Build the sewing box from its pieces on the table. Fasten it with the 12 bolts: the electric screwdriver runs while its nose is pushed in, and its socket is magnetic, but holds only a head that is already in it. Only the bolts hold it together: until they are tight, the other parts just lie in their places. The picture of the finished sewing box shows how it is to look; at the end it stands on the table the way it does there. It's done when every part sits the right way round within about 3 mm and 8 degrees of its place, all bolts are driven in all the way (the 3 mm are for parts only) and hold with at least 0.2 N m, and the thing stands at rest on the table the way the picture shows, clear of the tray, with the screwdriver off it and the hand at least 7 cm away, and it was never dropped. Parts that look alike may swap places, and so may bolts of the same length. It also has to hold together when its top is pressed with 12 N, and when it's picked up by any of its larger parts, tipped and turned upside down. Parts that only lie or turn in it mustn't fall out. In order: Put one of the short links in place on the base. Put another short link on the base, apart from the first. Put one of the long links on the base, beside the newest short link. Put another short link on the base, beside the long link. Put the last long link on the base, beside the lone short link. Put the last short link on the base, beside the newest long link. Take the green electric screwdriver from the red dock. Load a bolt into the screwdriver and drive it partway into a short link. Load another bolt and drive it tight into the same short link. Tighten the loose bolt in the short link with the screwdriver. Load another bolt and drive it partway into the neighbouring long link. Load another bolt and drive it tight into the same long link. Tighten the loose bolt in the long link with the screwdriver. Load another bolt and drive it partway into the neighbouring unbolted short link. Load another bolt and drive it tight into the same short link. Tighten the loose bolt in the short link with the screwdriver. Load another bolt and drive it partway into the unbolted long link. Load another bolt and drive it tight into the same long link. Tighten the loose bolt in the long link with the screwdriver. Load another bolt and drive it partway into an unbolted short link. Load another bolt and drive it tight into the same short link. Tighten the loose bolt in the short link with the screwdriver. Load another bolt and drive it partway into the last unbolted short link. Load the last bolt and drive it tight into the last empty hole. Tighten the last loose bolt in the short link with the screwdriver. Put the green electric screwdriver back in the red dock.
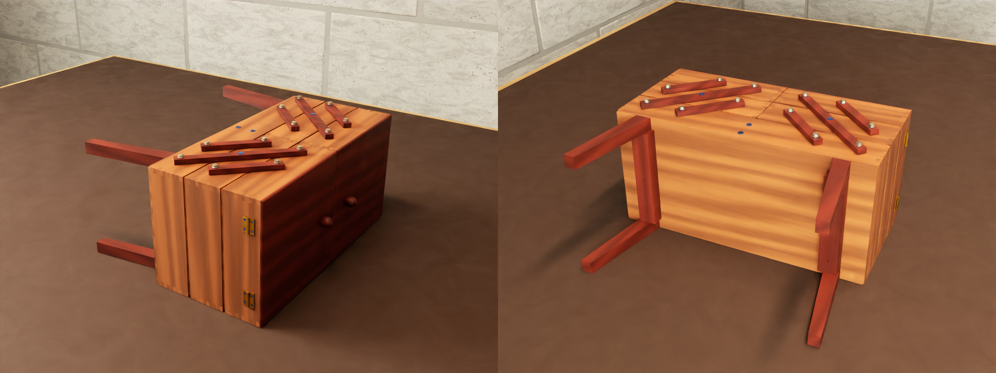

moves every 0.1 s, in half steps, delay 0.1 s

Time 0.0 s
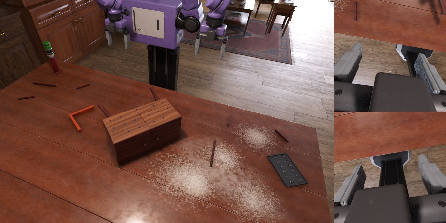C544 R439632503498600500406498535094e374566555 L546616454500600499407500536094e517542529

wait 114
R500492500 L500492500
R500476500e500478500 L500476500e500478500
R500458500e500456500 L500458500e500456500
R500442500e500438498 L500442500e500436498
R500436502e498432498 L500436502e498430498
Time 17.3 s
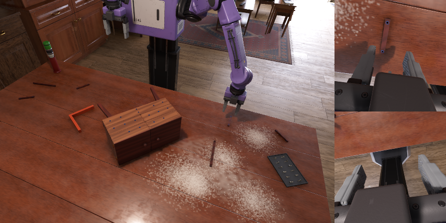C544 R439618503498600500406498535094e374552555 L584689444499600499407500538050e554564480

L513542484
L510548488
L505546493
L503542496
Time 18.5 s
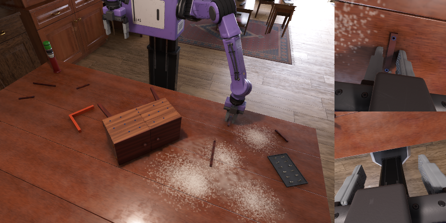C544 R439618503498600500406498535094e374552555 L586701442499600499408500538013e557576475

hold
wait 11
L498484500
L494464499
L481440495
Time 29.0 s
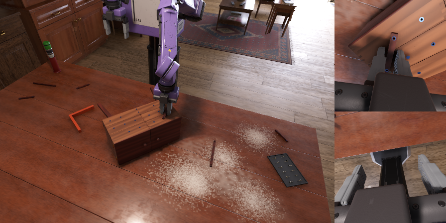C544 R439618503498600500406498535094e374552555 L502663415500600499403500525020e505564485

L531452532
L548446549e507438544
L564444564
L572442574
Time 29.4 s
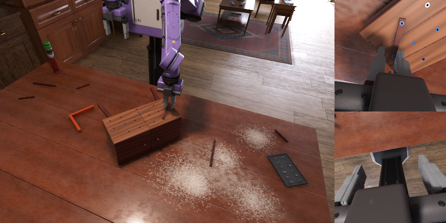C544 R439618503498600500406498535094e374552555 L508655421499600499403500525020e506555491

L578440579
L580442579
L582442579
L580446577e523442563
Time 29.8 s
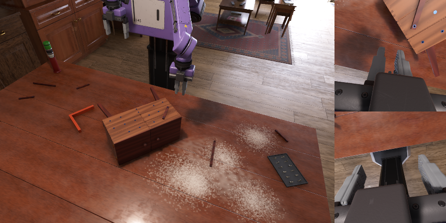C544 R439618503498600500406498535094e374552555 L520646433499600498403500525020e510543501

L576450574
L567458569
L558466561
L546474549
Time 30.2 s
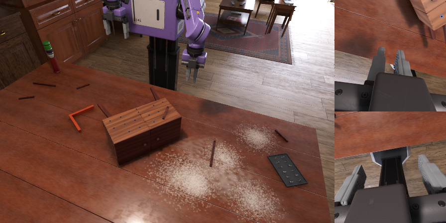C544 R439618503498600500406498535094e374552555 L531639445499600498403500525020e514536511

L536484537
L524492525
hold
hold
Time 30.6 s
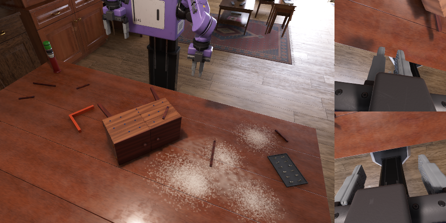C544 R439618503498600500406498535094e374552555 L535637450499600499403500525020e515533514

hold
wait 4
R499500496498500500500
R498500487494502499500
R496500475486506500500
